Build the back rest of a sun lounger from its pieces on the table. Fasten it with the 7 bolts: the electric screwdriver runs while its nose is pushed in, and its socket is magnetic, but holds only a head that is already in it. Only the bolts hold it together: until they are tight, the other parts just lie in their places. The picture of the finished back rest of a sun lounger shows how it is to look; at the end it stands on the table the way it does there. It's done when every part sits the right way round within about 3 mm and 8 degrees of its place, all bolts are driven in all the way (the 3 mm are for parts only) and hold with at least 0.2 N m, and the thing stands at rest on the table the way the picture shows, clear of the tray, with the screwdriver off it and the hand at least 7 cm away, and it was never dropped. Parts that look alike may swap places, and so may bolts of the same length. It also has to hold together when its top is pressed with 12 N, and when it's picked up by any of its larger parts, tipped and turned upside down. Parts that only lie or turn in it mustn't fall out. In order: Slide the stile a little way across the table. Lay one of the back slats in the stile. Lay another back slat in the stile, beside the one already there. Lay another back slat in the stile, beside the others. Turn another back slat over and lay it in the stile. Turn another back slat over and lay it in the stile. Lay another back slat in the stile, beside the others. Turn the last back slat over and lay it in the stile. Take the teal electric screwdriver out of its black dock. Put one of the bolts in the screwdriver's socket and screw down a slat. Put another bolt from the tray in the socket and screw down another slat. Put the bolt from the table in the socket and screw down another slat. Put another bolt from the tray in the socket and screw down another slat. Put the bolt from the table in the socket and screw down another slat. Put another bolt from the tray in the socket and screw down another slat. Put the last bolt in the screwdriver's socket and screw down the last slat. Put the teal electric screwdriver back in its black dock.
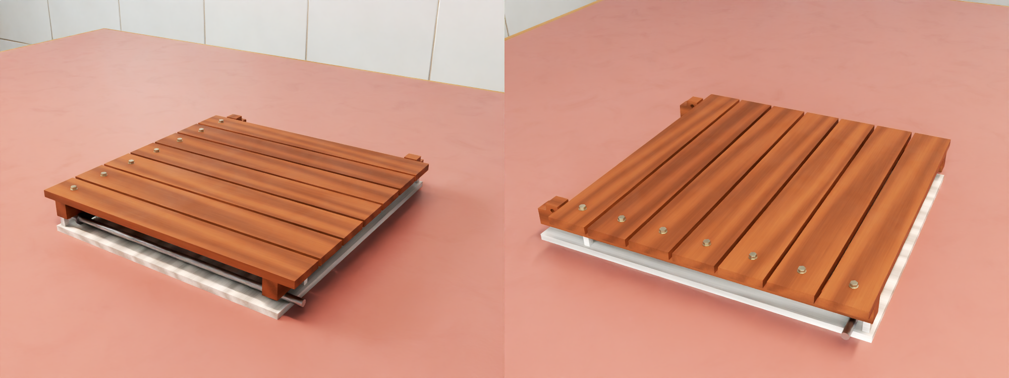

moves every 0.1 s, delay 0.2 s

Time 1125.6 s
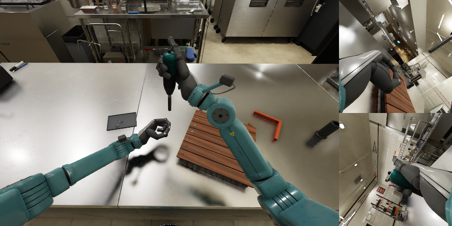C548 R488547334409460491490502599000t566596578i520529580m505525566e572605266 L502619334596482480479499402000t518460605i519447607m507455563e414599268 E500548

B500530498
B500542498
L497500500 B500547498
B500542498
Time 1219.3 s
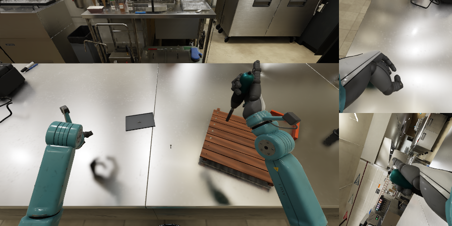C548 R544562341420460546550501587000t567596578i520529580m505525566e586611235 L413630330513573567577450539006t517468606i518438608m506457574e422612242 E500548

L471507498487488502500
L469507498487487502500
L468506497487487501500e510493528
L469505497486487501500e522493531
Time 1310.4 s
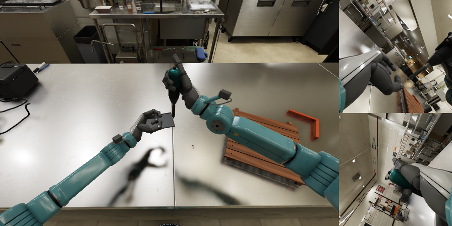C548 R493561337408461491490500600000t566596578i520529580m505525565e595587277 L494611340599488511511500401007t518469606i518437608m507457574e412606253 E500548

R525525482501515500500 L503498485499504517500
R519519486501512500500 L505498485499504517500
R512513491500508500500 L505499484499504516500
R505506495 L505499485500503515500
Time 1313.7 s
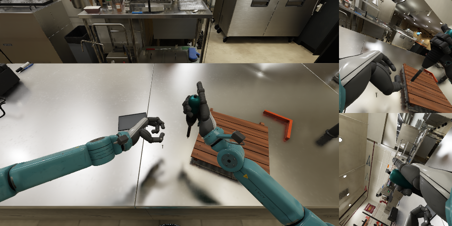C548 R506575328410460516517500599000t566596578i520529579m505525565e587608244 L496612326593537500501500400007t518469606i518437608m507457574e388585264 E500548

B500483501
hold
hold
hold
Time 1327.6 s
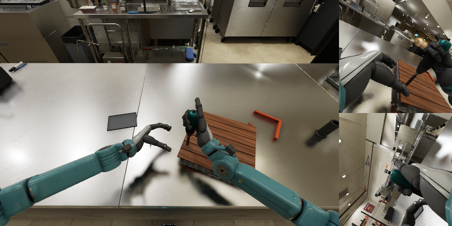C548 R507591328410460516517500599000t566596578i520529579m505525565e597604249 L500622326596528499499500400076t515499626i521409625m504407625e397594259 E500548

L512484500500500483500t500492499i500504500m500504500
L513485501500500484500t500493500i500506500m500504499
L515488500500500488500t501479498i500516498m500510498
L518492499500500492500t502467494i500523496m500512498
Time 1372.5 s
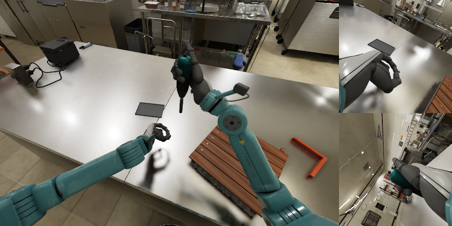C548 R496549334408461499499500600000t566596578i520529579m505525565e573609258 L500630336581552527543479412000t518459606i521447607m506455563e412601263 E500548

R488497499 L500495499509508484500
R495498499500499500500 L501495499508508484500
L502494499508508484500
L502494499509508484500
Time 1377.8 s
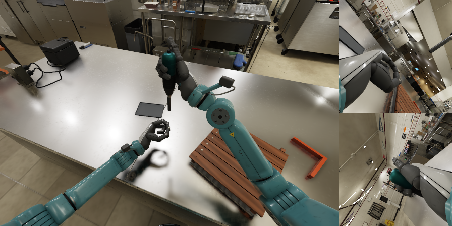C548 R488547333408461491490500600000t566596578i520529579m505525565e573605266 L502619334598481501501500400000t519459606i521447607m506455563e420609253 E500548

hold
hold
hold
hold
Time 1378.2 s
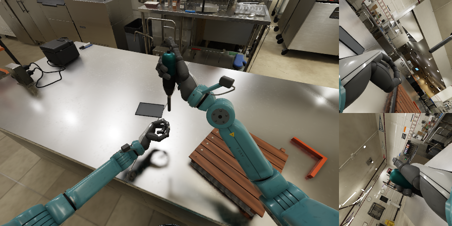C548 R488547333408461491490500600000t566596578i520529579m505525565e573605266 L502619334598481501501500400000t520459606i521447607m506455563e420609253 E500548

hold
hold
Lt501493496
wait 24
R499502500501499499500 L500500500500502501500
R499506499501498499500 L500500501500503501500
R499513499500495499500 L499500501500506500500
R500520499500494499500e524490507 L500500500500509500500
R501527500499493499500e505502495 L500500501500510500500
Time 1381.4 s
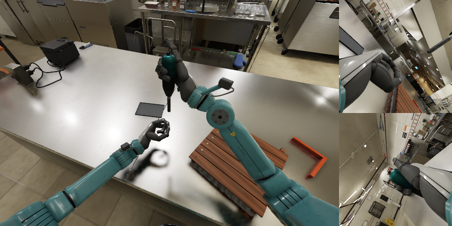C548 R487549333409461488488499599000t566596578i520529579m505525565e575604267 L502620334598482498498500400000t520459606i521447607m506455563e419608254 E500548

R500530499500492499500 L500500501500509500500
R500527498501492500500 L500499500501507501500
R501524497501492500500 L500499500501505501500
R501520498500494500500 L500500500500503500500
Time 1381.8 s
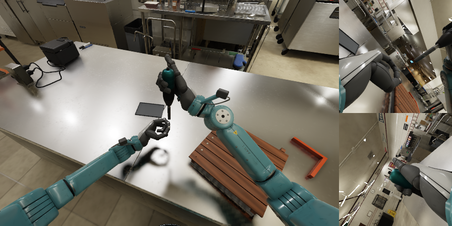C548 R488560332410461479477500597000t566596578i520529579m505525565e577605265 L502619334597481485484500401000t520459606i521447607m506455563e418605261 E500548

R500514499500497499500 Lt500493496
R500508499
R500504499
hold
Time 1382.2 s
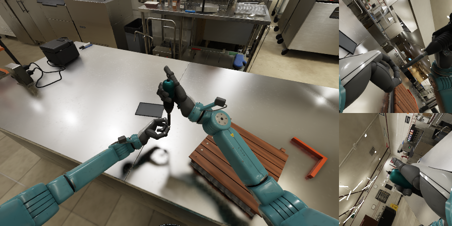C548 R488568331412461473471500596000t566596578i520529579m505525565e572608261 L502619334596482481481500402000t520459606i521447607m506455563e417603263 E500548

hold
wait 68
L500500500500500501500
R499497500 L500500500500500503500
R499496500 L499499500501500505500
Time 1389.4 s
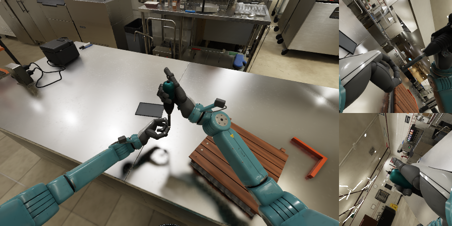C548 R488569331412461473471500596000t566596578i520529579m505525565e572608260 L502619334596482481481500402000t520459606i521447607m506455563e417603263 E500548

R499496500 L498499500502500507500
R499497500 L498500500502500509500e489495500
L499500500502500510500
R500500500 L499499500501499509500
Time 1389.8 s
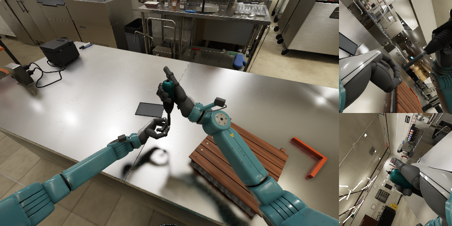C548 R488568331412461473471500596000t566596578i520529579m505525565e572608261 L502619334597487481481500402000t520459606i521447607m506455563e414602264 E500548

R500502501 L499499501501499506500
L499500500501500504500
hold
hold
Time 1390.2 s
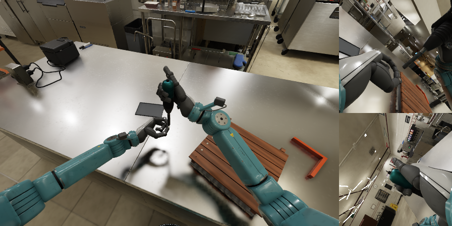C548 R488568331412461473471500596000t566596578i520529579m505525565e572608261 L502620334598500482482500402000t520459606i521447607m506455563e410599264 E500548

hold
hold
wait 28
Li499506496
R500500499
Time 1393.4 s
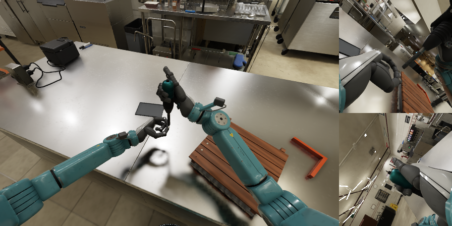C548 R488568331412461473471500596000t566596578i520529579m505525565e571608261 L501620334598503482482500402000t520459606i521447607m506455563e409599265 E500548

R500501499
R500501500 Lt500495497i501503498
R500501500 Lt499497498i500502499m500500502
Lm500501503
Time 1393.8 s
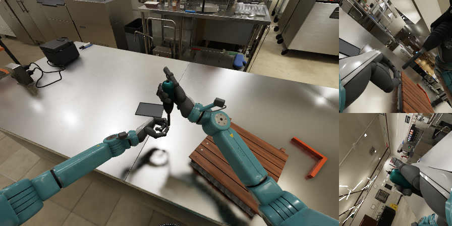C548 R488568331412462473471500596000t566596578i520529579m505525565e571608261 L501620334598503482482500402000t520459606i519447607m506455563e409599265 E500548

Lm500501504
R500501500
Lm500500502
R499501499
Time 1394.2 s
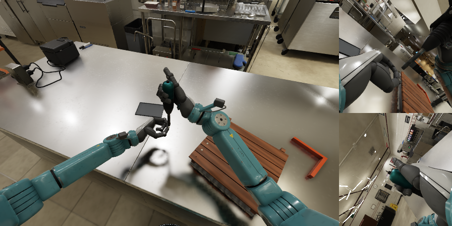C548 R488569331412461473471500596000t566596578i520529579m505525565e571608260 L501620334598503482482500402000t519459606i519447607m506456566e409599265 E500548

R499500499 L500499500
Lm500500501
R500501500
hold
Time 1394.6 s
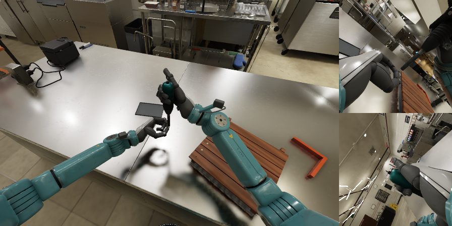C548 R487569331412461473471500596000t566596578i520529579m505525565e571608260 L501620334598503482482500402000t519459606i519447607m507456568e409599265 E500548

R500501500
hold
R500501499
hold
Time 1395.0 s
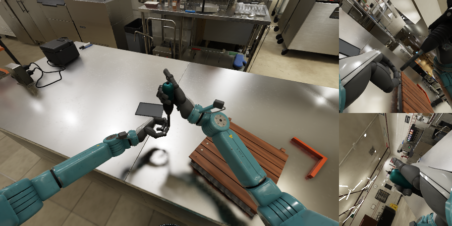C548 R487570331412461473471500596000t566596578i520529579m505525565e571608260 L501620334598503482482500402000t519459606i519447607m507456568e409599265 E500548

hold
R500500500
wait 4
Re493503497
hold
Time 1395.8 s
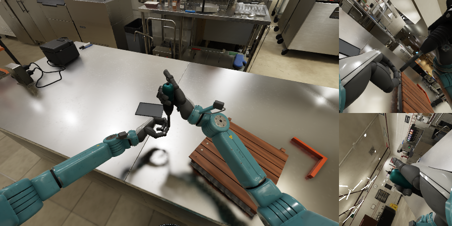C548 R488571331412461473471500596000t566596578i520529579m505525565e571609259 L501620334598503482482500402000t519459606i519447607m507456568e409599265 E500548

hold
hold
hold
hold
Lt499497498
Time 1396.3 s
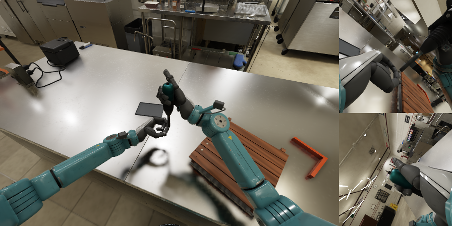C548 R488570331412461473471500596000t566596578i520529579m505525565e568609258 L501620334598503481481500402000t519459606i519447607m507456568e409599265 E500548

hold
hold
R499500500
R499501500
hold
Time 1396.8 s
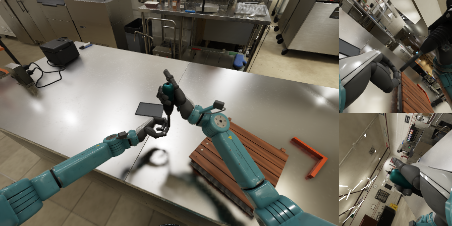C548 R488570331412461473471500596000t566596578i520529579m505525565e568609259 L501620334598503482482500402000t518459606i519447607m507456568e409599265 E500548

hold
R500500501
hold
hold
R500500500
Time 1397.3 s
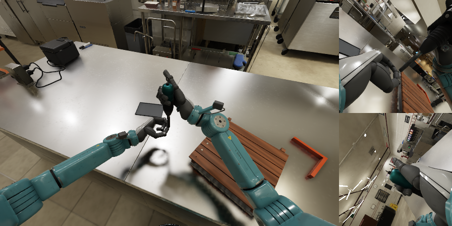C548 R487571331412461473471500596000t566596578i520529579m505525565e568609259 L501620334598503482482500402000t518459606i519447607m507456568e409599265 E500548

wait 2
R499500500
hold
R500500500
R500500500
hold
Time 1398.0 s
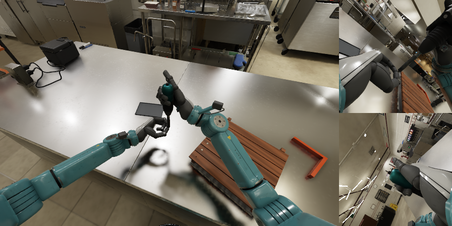C548 R487571331412461473471500596000t566596578i520529579m505525565e568609259 L501620334598503482482500402000t518459606i519447607m507456568e409599265 E500548

R500500500
R500500500
hold
R499500500
hold
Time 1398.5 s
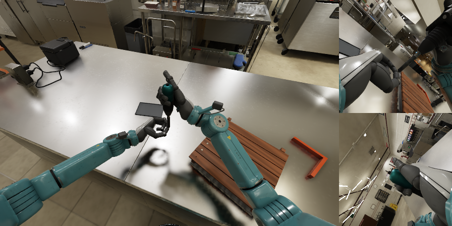C548 R487572331412462473471500596000t566596578i520529579m505525565e568609258 L501620334598503482482500402000t518459606i519447607m507456568e409599265 E500548

R500500500
R500500500
R500501500
hold
R500500500
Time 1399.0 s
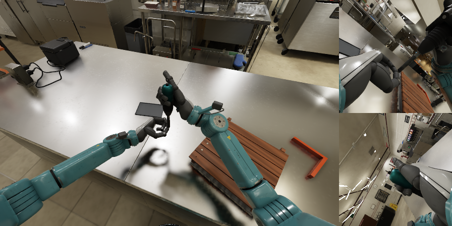C548 R487572331412462473471500596000t566596578i520529579m505525565e568609259 L501620334598503482482500402000t518459606i519447607m507456568e409599265 E500548

hold
hold
R500500500
hold
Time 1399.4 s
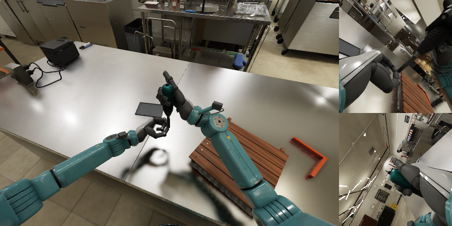C548 R487572332412462473471500596000t566596578i520529579m505525565e567609259 L501620334598503482482500402000t517459606i519447608m507456568e409599265 E500548

hold
Li501503498
Lt501496497i501504497m500500499
Lt501495497i501505497m500500498
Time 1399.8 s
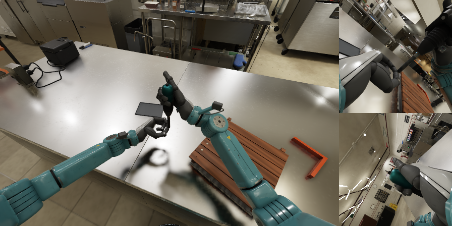C548 R487572332412462473471500596000t566596578i520529579m505525565e568609259 L501620334598503482482500402000t517459606i519447608m507456568e409599265 E500548

Lt501494497i501506497m500499498
Lt501494496m500499498
Lt501493496m500499498
Li501507496m500500498
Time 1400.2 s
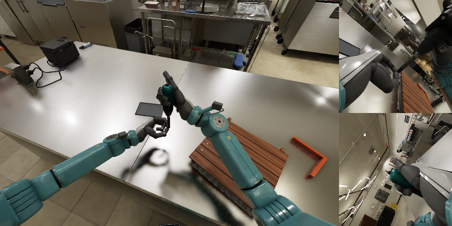C548 R487572332412462473471500596000t566596578i520529579m505525565e568609259 L501620334598503482482500402000t517459606i519447608m507456567e409599265 E500548

Lt501492495m500500498
hold
Lm500500499
hold
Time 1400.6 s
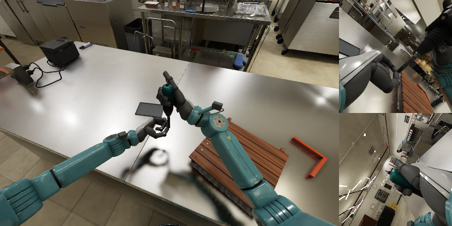C548 R487572332412462473471500596000t566596578i520529579m505525565e568609259 L501620334598503482482500402000t517459606i519447608m507455564e409599265 E500548

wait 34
Lt502493496
hold
hold
hold
hold
hold
hold
hold
hold
hold
hold
hold
hold
hold
hold
hold
hold
hold
hold
hold
hold
Li502508495
hold
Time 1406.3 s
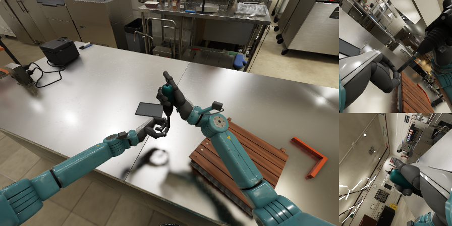C548 R487572332412462473471500596000t566596578i520529579m505525565e568609259 L501620334598503482482500402000t518459606i519447608m507455563e409599265 E500548

hold
hold
hold
hold
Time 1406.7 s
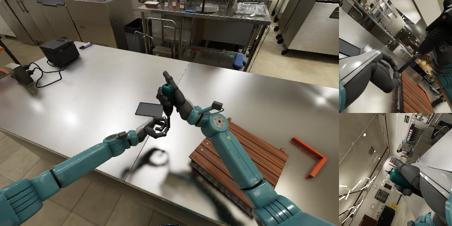C548 R487572332412462473471500596000t566596578i520529579m505525565e568609259 L501620334598503482482500402000t518459606i522447608m507455563e409599265 E500548

R499498500
R500496500
R500495500
R500495500
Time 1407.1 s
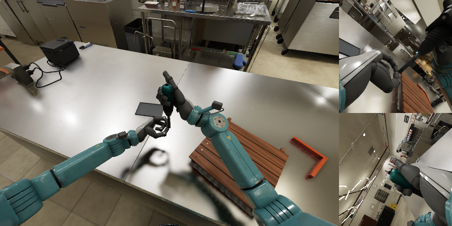C548 R487572332411462473471501596000t566596578i520529579m505525565e568609259 L501620334598502481481500402000t518459606i522447608m507455563e409599265 E500548

R499495500
R500495500 Lt502492496
R500496500 L500501500
R500497500
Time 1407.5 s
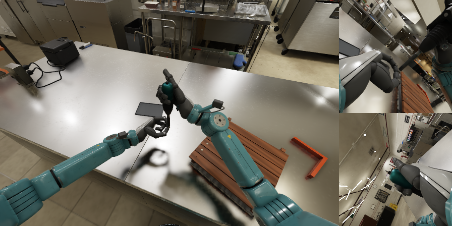C548 R487570332412462473471500596000t566596578i520529579m505525565e568609259 L501619334598503481481500402000t518459606i522447608m507455563e409599265 E500548

R500497500
R500497500
R500497499
hold
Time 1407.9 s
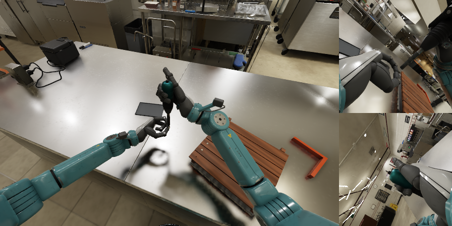C548 R487569332412461473471500596000t566596578i520529579m505525565e568609260 L501620334598503482482500402000t518459606i522447608m507455563e409599265 E500548

hold
R499499500
hold
hold
Re495501497 Lt503492495
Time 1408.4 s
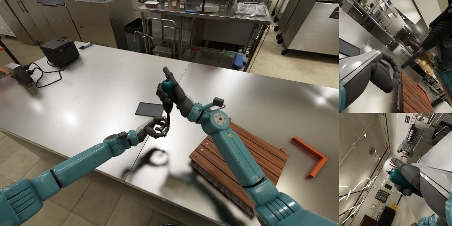C548 R487568332412461473471500596000t566596578i520529579m505525565e569609260 L501620334598503482482500402000t518459606i522447608m507455563e409599265 E500548

hold
hold
hold
hold
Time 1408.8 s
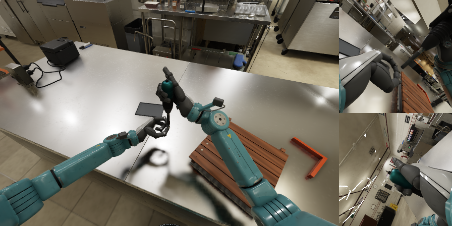C548 R487569332412462473471500596000t566596578i520529579m505525565e567609259 L501620334598503482482500402000t519459606i522447608m507455563e409599265 E500548

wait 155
R500499500
R500497500
R501494499
R501489499500501500500
